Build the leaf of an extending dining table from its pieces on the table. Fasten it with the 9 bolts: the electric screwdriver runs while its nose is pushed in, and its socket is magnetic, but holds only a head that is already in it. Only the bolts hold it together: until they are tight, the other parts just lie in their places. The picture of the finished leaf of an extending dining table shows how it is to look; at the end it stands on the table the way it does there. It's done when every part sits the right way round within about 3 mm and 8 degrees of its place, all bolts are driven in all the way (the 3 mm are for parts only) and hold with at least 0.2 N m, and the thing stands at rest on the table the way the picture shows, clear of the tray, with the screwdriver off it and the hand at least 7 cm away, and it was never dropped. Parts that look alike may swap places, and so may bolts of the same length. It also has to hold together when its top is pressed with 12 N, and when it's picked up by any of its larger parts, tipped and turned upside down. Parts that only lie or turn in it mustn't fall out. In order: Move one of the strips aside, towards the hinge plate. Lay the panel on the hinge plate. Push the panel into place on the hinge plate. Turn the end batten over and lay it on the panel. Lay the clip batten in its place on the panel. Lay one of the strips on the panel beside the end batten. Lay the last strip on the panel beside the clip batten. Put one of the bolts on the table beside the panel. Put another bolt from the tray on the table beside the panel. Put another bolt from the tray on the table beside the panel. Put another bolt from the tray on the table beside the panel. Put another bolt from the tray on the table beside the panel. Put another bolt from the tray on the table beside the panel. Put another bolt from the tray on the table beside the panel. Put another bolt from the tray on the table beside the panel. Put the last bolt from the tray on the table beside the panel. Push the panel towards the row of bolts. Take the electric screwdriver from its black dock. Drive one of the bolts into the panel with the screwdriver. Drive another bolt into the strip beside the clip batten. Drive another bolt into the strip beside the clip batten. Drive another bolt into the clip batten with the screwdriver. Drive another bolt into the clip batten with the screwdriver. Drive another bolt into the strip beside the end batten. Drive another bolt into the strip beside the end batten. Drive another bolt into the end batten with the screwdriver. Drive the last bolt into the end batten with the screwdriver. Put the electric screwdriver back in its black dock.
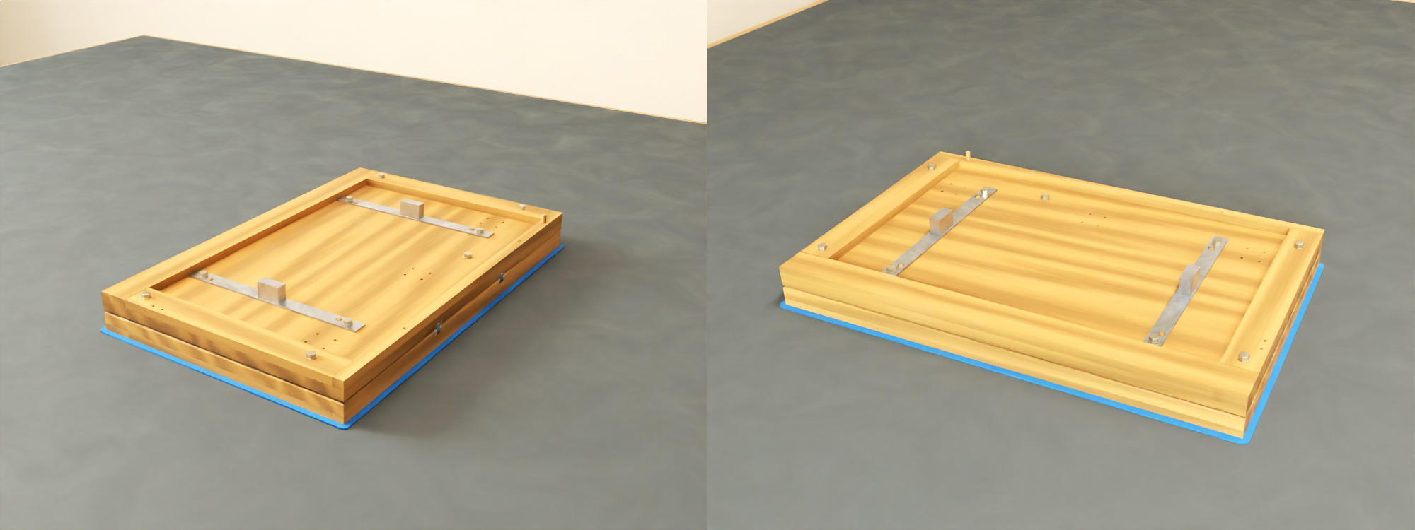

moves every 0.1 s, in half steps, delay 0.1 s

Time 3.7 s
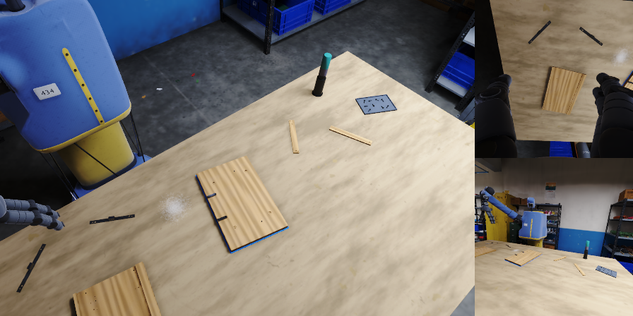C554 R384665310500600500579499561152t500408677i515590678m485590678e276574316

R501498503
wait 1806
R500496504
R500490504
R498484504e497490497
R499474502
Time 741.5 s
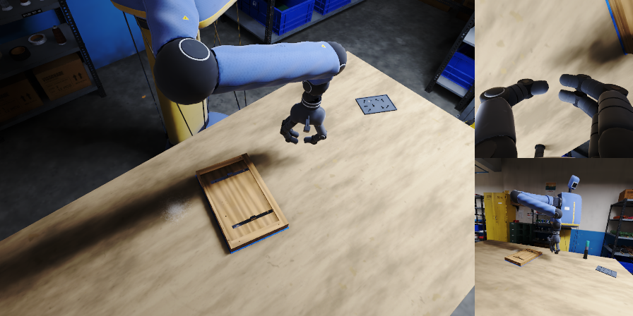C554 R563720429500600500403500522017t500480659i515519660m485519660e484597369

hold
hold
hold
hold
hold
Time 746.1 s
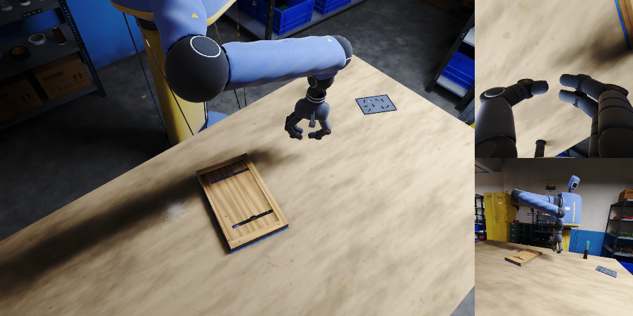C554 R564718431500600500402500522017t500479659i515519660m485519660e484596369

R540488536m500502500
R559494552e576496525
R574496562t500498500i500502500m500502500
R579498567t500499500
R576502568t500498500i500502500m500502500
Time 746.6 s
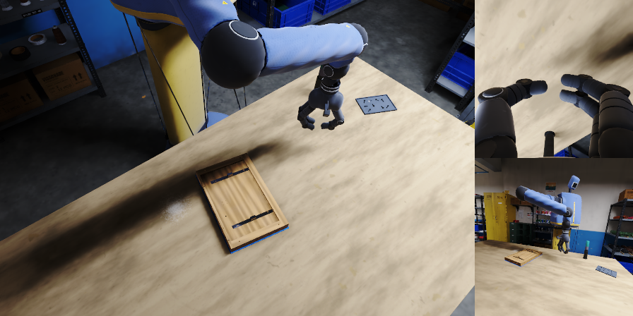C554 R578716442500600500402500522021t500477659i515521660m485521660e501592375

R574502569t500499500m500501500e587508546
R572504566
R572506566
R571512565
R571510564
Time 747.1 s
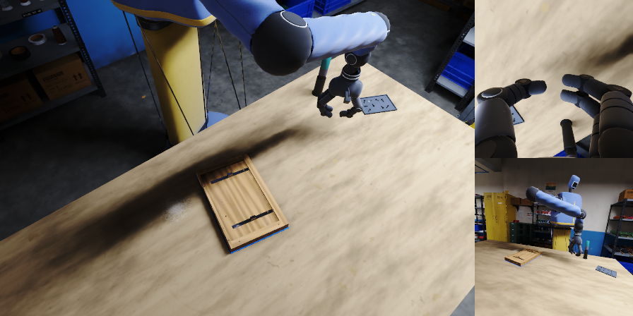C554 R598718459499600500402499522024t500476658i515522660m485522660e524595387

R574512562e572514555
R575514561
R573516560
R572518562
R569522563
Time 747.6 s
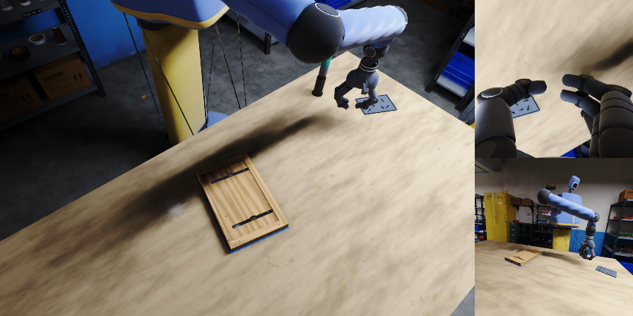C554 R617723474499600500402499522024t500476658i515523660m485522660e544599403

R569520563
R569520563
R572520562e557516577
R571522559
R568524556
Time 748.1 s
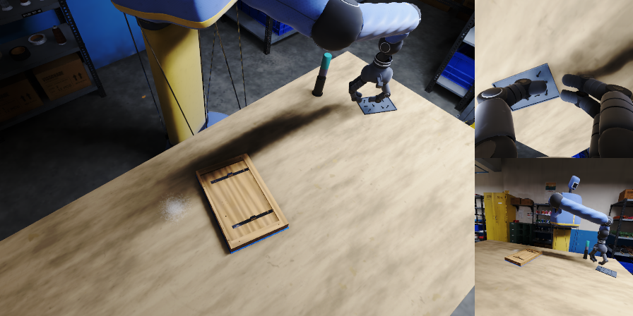C554 R636729490499600500402499521024t500476658i515523660m485522660e560604422

R553530545
R537530532
R518526518
R505518509
R499508502
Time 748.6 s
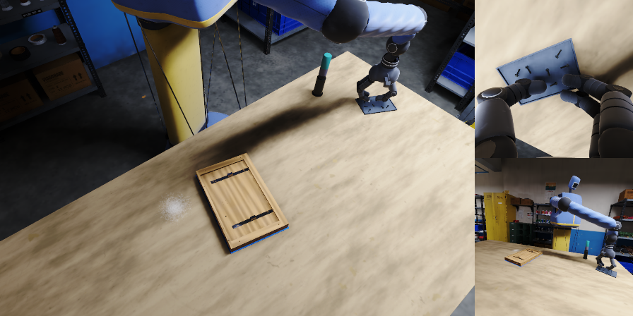C554 R647737499499600500402499522024t500476658i515523660m485522660e569609437

hold
R499498502
hold
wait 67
R499500502t500505500i500495500m500495500
R498502504
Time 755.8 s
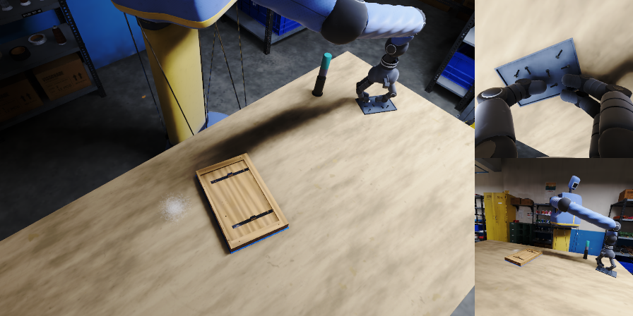C554 R647738499500600500402500521024t500476659i515522660m485522660e568610437

R496506505t500505500m500495500
R496506505t500503500i500495500m500495500
R498508504t500503500i500496500m500496500
R501508503t500503500
R499508502t500500499m500499499
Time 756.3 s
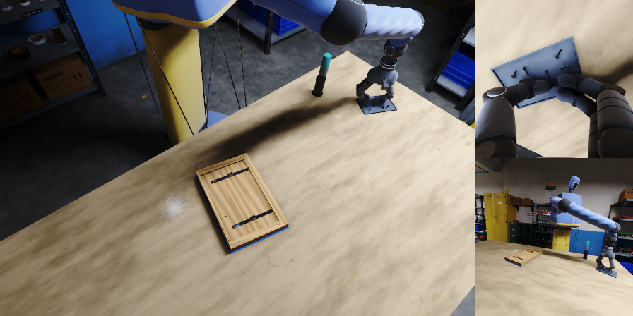C554 R647740499500600500402500521010t500483659i515515660m485515660e568611438

R498506504t500503497i500496498m500496498
R498504504t500507496i500493497m500493497
R499504502t500508496i500493497m500492497
R499504502t500506498m500495498
R499498502t500496504i500505503m500505503
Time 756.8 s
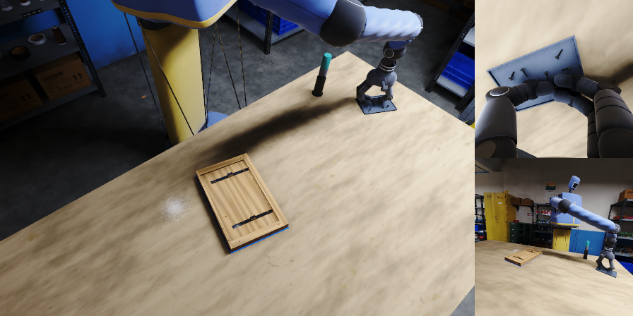C554 R647742499500600500402500521000t500490655i515509657m485509657e568613438

Ri500506503m500507504
Rm500508505
Ri500504502m500507503
Rt500497502m500506503
hold
Ri500502501
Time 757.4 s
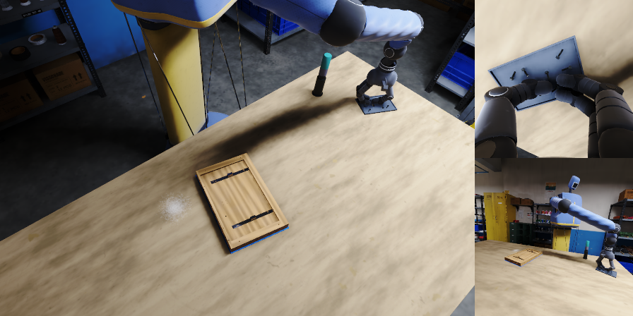C554 R647741499500600500402500522006t500485658i515514660m485514660e568613438

Rt500505501i500496501m500497501
R497500503t500505500m500496500
Ri500495500m500495500
Rt500504500i500495500m500495500
Rt500501499i500499499m500499499
Rt500505497i500495498m500496498
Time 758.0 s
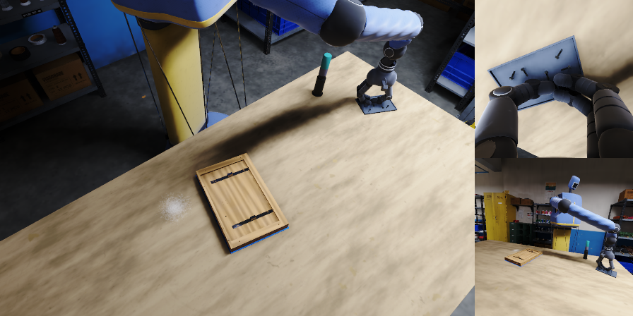C554 R647741499500600500402500522000t500491658i515508660m485509660e568613438

Rt500509494i500492496m500492496
Rt500510494i500491496m500491496
R499496502
R499490502t500507496
R499484502t500506497m500496498
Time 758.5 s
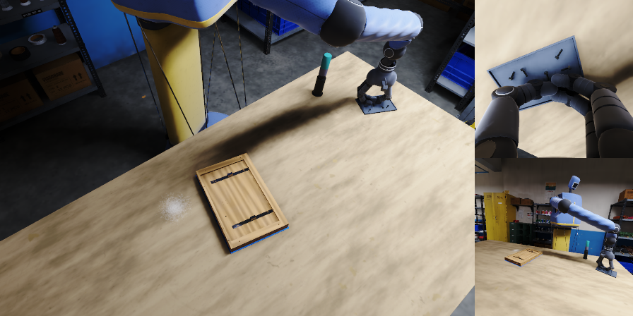C554 R647741499500600500402500521000t500495656i515505658m485504658e568613438

R497482501i500495498m500497499
R497482501t500504498
R499484502t500503499i500497499m500498500
R499488502t500502499m500499500
Rt500501499i500498499
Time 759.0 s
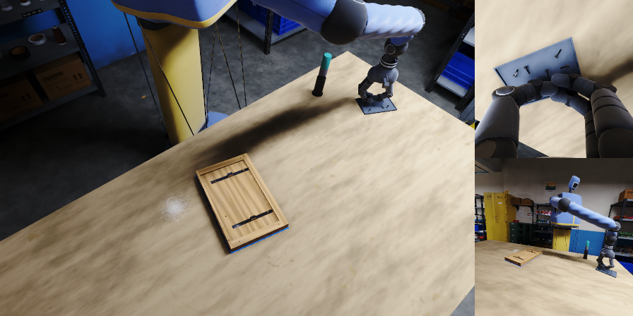C554 R647737499500600500402500522000t500495657i515505659m485504659e568611437

Rt500500499i500499499m500501500
Rt500501499i500498499
Rt500503498i500497498m500499499
Rt500505497i500495497m500497498
hold
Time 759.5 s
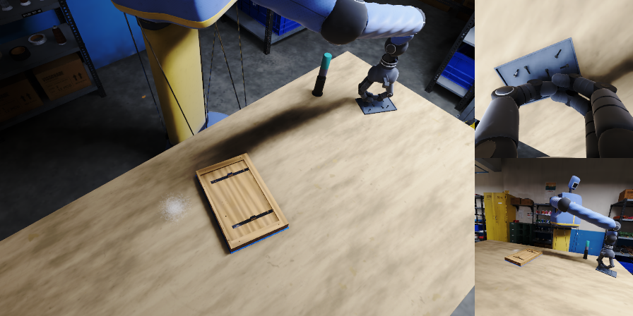C554 R647737499500600500402500522000t500494657i515506659m485505659e568610437

R498496504t500504498i500496498
R501486503t500503498m500498499
R499474502
R495456496i500497499
R487446488
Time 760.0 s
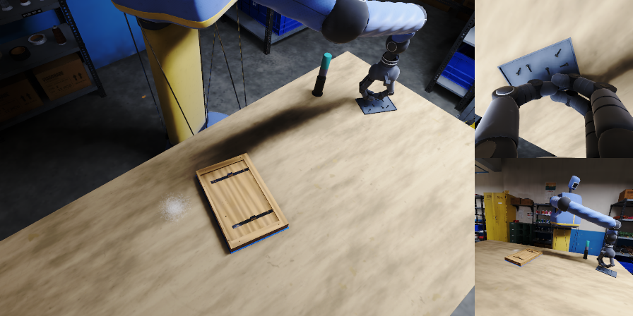C554 R647734499500600500402500521000t500495657i515505659m485504658e568609437

R470452473
R452468459t500502499
R437480442
R429486435501500503500
R426490431m500499500
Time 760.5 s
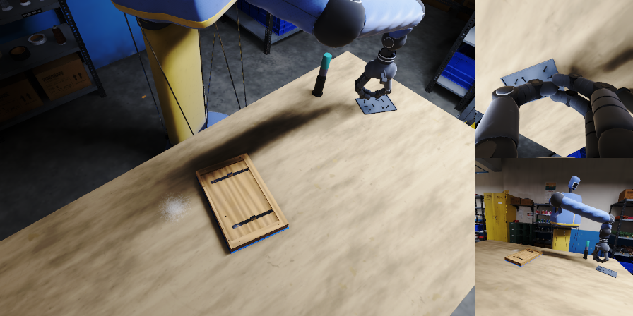C554 R636725488501600500402501521000t500495657i515506659m485504659e561603423

R428490432e441488428
R428490432
R428490432t500501499i500498499
R426492431m500500499
R426490431
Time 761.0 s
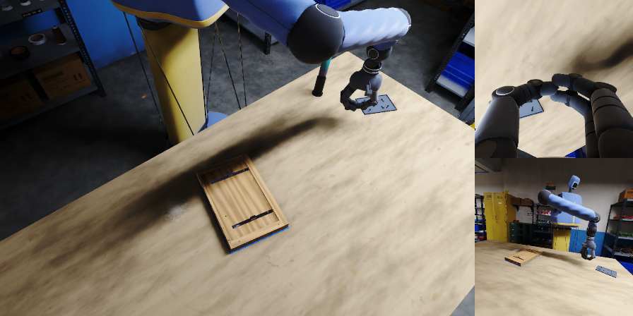C554 R617723470500600500402500521000t500494657i515506659m485504659e544600403

R426492431t500502499i500497499
R426494431t500504498i500496498m500498499e425488441
R426496431
R426496431t500503498i500497498
R425498429t500501499i500498499m500499500
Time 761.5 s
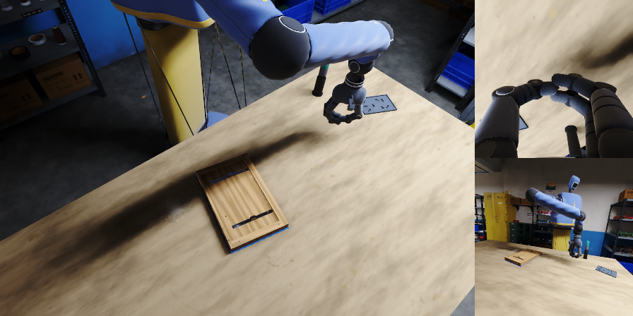C554 R597722451500600500402500521000t500495657i515505659m485505659e524597387

R425500429500498500500
R426498431e414490456
R428496434499500502500t500502499
R429494435
R428492432
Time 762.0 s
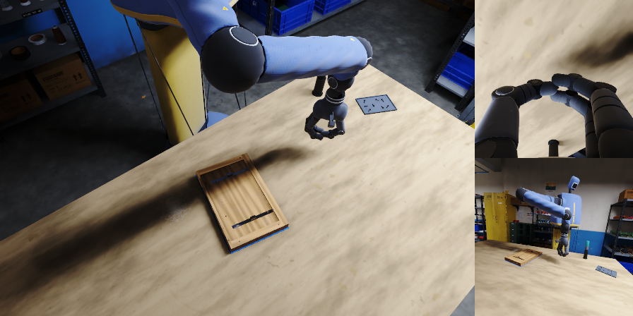C554 R578722432500600500402500521000t500494657i515505659m485504659e500595374

R425496431
R424496432e401490473
R426496433
R426496431
R424500432
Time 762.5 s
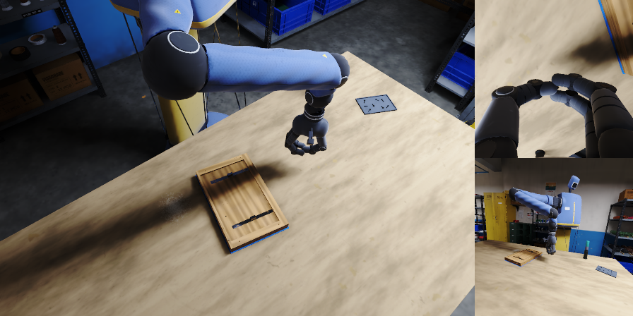C554 R559721414500600500402500521000t500494657i515505660m485504659e475592367

R424498432e401490488
R425500431
R425500431500498500500
R423500430
R423496430
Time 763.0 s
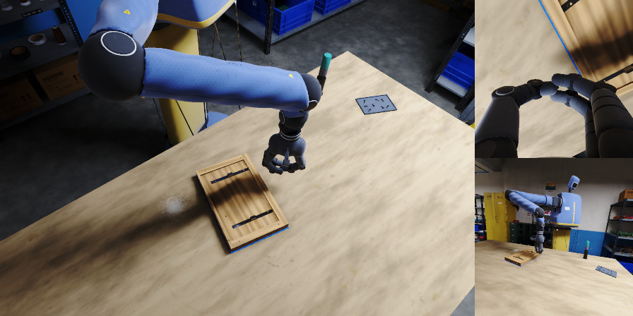C554 R539722395500600501402500520000t500494657i515505660m485504659e449591364

R426496433
R428498434497500501500e419490508
R429500435
R428500432
R426504431
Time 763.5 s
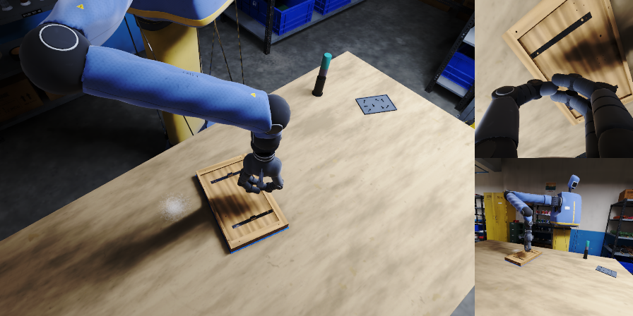C554 R517722375500600500402499520000t500494657i515505660m485504659e421588367

R427504429
R425506431
R425504431
R425504431
R427504429
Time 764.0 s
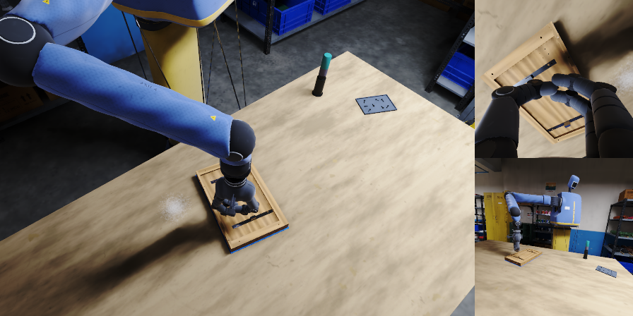C554 R498724356500600500402500520000t500494657i515505660m485504659e404587371

R426506431e450504516
R429510436
R442526451
R460542464
R482556482t500501499
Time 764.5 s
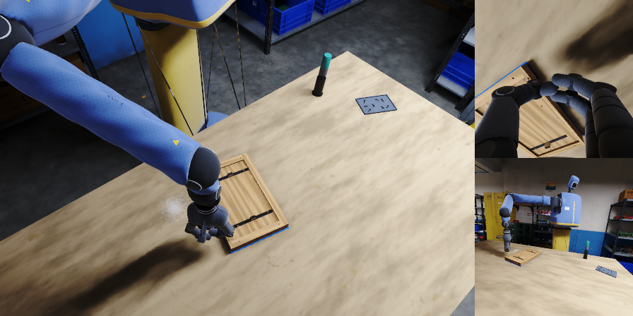C554 R483729341500600500402500520000t500494657i515505660m485504659e395587374

R496556494
R501538503498498499500
R498518504t500502499
R498504506m500499499
hold
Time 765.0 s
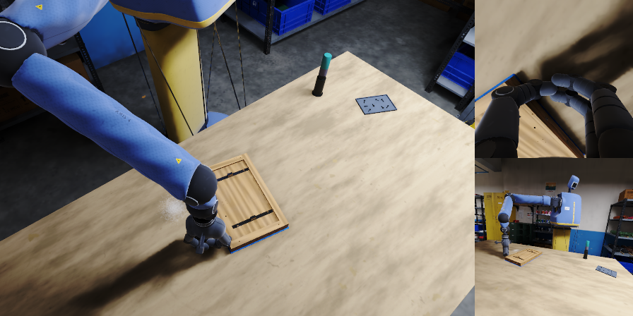C554 R481740339500600500402500519000t500494657i515505659m485504659e399590373

hold
hold
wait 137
R501496503
R504498502
R506502502
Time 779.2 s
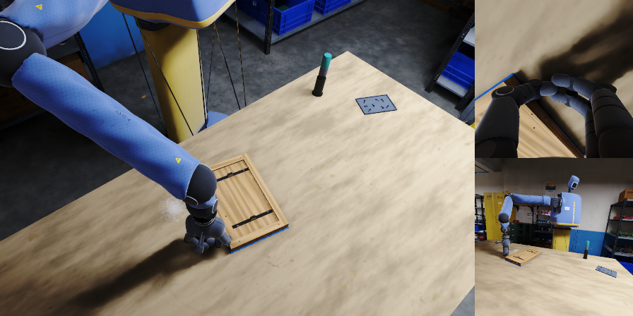C554 R481740340500600500402500519000t500494657i515505659m485504659e400590373

R504504502
R501504503
R499502502
R498502504
R498502504
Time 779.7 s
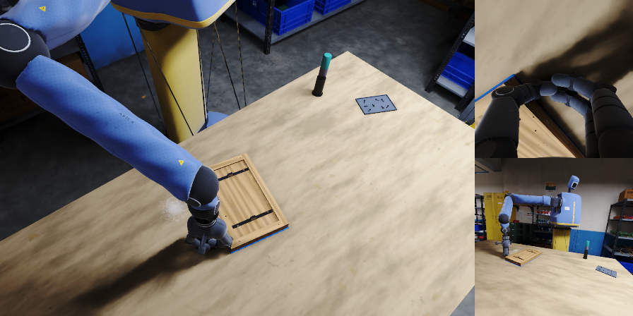C554 R482742339500600500402500519000t500494657i515505659m485504659e401590372

R499496502t500503498i500497498
Rm500498499
hold
hold
hold
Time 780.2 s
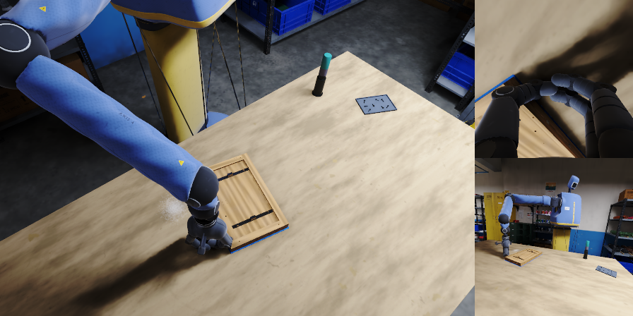C554 R482742339500600500402500519000t500494657i515505659m485504658e401590372

hold
hold
Rm500499499
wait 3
Rm500498499
hold
hold
R498496504m500499499
Rt500499499i500500499m500502500
Rt500494501i500505500m500507501
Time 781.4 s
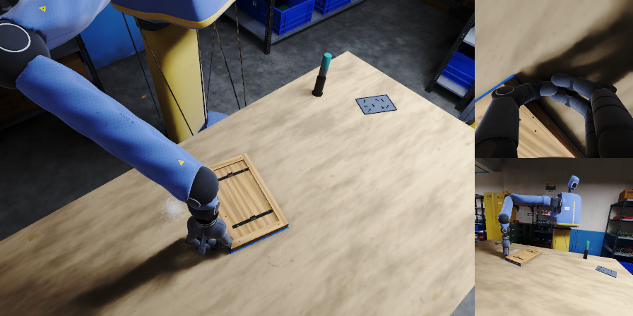C554 R482742339500600500402500519000t500495657i515505659m485504658e401590372

Rt500491502i500508501m500509502
Rt500492502m500508502
Rt500494501
Rt500495501
hold
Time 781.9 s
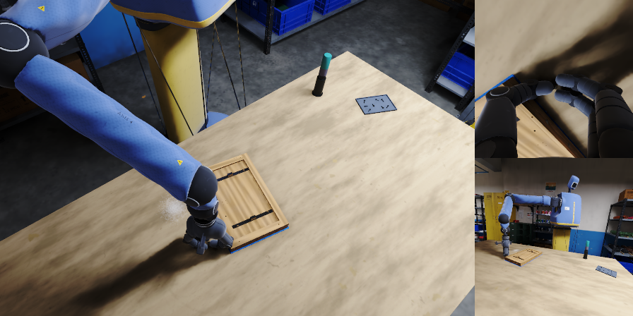C554 R482742339500600500402500519003t500487658i515513660m485512660e400590372

Rt500496501m500502500
R503498503
hold
R503494503t500497502
R503488503
R503482503m500500501
R503474503t500499501m500499500
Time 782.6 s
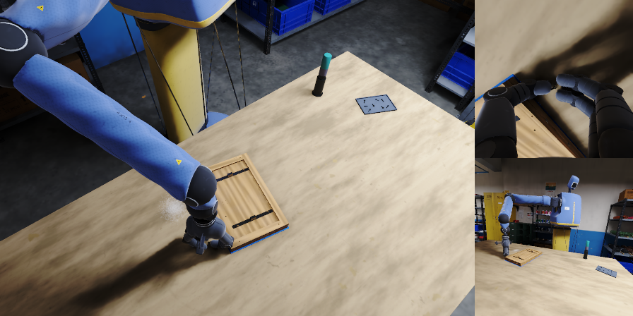C554 R482741339500600500402500519007t500484659i515513660m485514660e400590372

R500464504
R500454504t500502499
R503442508
R513438516502498501500t500501499i500502500m500501500
R531450530502494501500
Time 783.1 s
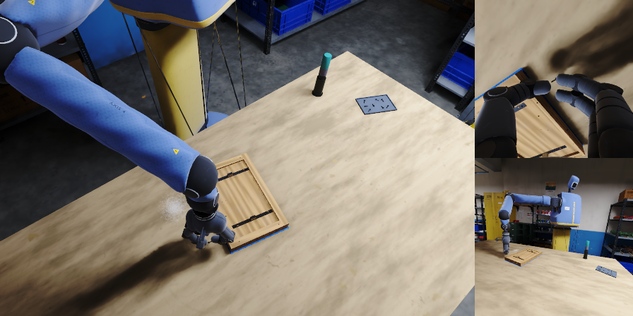C554 R483730340500600500402500519007t500484659i515513660m485514660e395587374

R550468546502492501500t500498500i500503500m500503500
R566482561500490500500
R572490572500488500500t500496500i500503500m500504500
R574490573500488500500
R574490573500488500500t500496500i500504500m500503500
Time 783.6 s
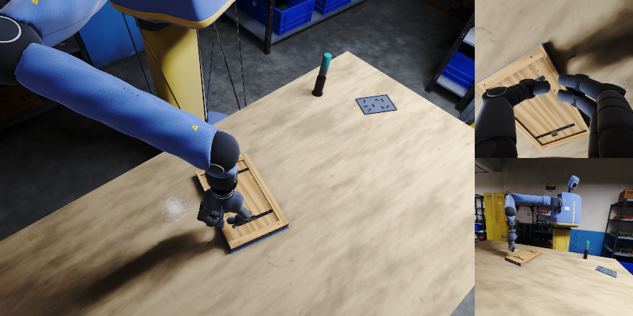C554 R498724354500600500401500510013t500481659i515517660m485517660e404589371

R573492571500488500500m500502500e566506481
R574492569502488501500t500497500i500504500m500503500
R574490567502488501500
R573492571500488500500t500498500i500502500m500503500
R574492569500486500500
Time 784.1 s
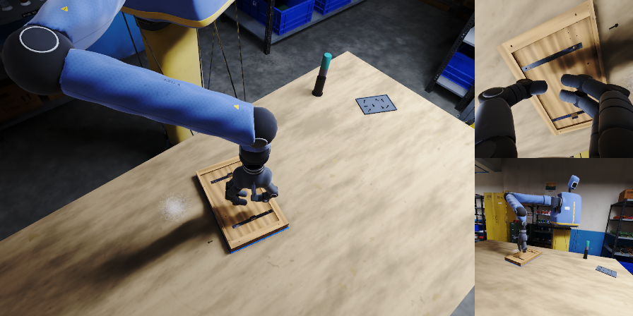C554 R518722372500600500400500500021t500477659i515521660m485521660e422592367

R574494569500486500500i500501500e581508487
R576494572500488500500
R576492572500488500500
R575490571500488500500
R573492571500488500500
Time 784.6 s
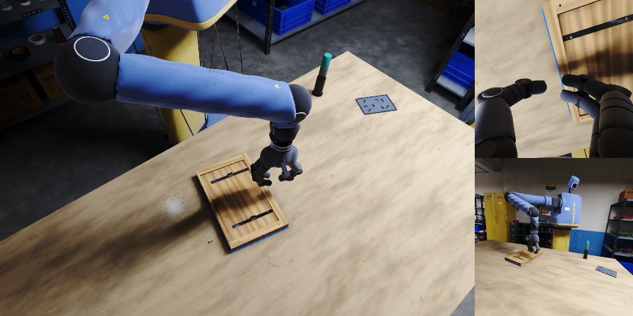C554 R536721388500600500401500489024t500476659i515522660m485523660e440593364

R571492570500488500500
R570494572500488500500e586508507
R571496570501488498500
R575494569501488498500
R573498571500486500500e594512514
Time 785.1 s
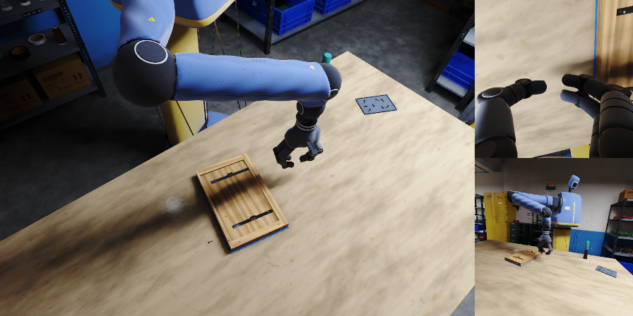C554 R557721407500600500403500477024t500476659i515522660m485523660e469597366

R572494568500488500500
R569496569500488500500
R571494570500488500500
R572500572500488500500e591508531
R575502571501488498500e594498534
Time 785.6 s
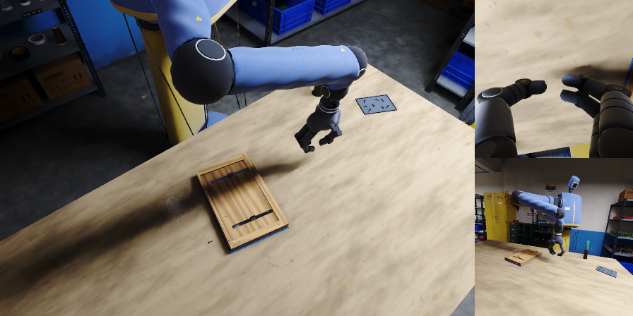C554 R574720423499600500406499467024t500476659i515522660m485523660e489599371

R574500569501488498500e597478537
R574500569500486500500
R575496569500486500500
R572502572500488500500e584508547
R574500573499488497500
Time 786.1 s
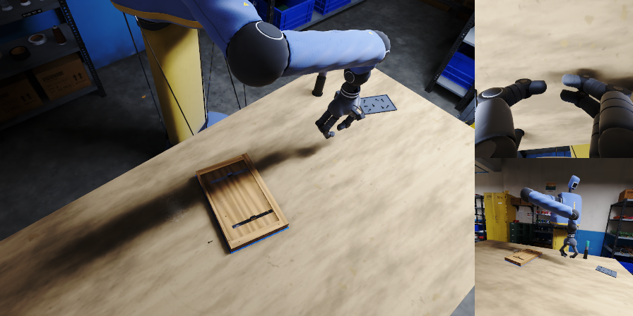C554 R596721443499600501411499455024t500476659i515522660m485523660e519597384

R573498571499488497500
R573500571501488498500
R574500569501488498500
R574502567500488500500e576504563
R574502567498488499500
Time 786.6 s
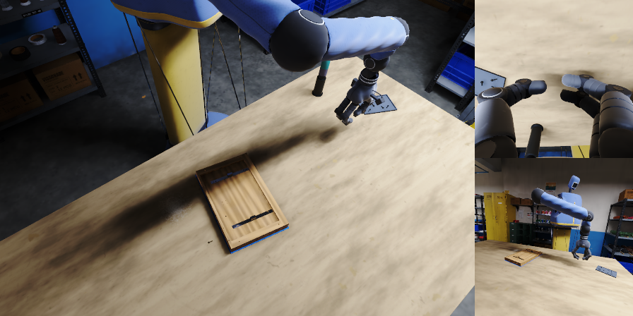C554 R616722461499600501416500446024t500476659i515522660m485523660e540598400

R572502566499488497500
R570502567501488498500
R571502570501488498500
R573504571499488497500
R575504571499488497500
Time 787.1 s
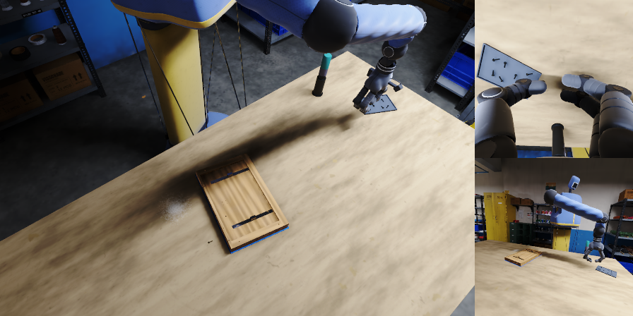C554 R635724478499600501423500437024t500476659i515522660m485523660e558600418

R570510567498488499500
R557524556498490499500
R538540539501494498500
R520552521
R505552509499498497500
